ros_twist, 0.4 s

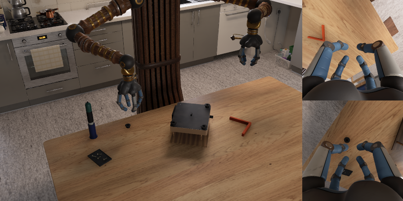R 522 -484 912, 0 0 -100, 100 0 0, 44, tips 0 -32 179, 32 0 179, 0 32 179, -32 0 178. L 605 280 1059, 0 0 -100, -100 0 0, 44, tips 0 32 179, 32 0 179, 0 -32 179, -32 0 179. Base. Camera 1919 -974 1832, -78 35 -51, 43 90 -4

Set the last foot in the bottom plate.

right_twist: {linear: {x: -0.031, y: -0.071, z: -0.136}, angular: {x: 0.00, y: 0.00, z: 0.00}}
right_gripper: {position: 0.044}
right_thumb: {thumb_x: 0.000, thumb_y: 0.000, thumb_z: 0.000}
right_index: {index_x: 0.000, index_y: 0.000, index_z: 0.000}
right_middle: {middle_x: 0.000, middle_y: 0.000, middle_z: 0.000}
right_ring: {ring_x: 0.000, ring_y: 0.000, ring_z: 0.000}
left_twist: {linear: {x: 0.000, y: -0.001, z: 0.000}, angular: {x: 0.00, y: 0.00, z: 0.00}}
left_gripper: {position: 0.045}
left_thumb: {thumb_x: 0.000, thumb_y: 0.000, thumb_z: 0.000}
left_index: {index_x: 0.000, index_y: 0.000, index_z: 0.000}
left_middle: {middle_x: 0.000, middle_y: 0.000, middle_z: 0.000}
left_ring: {ring_x: 0.000, ring_y: 0.000, ring_z: 0.000}
cmd_vel: {linear: {x: 0.000, y: 0.000}, angular: {z: 0.000}}
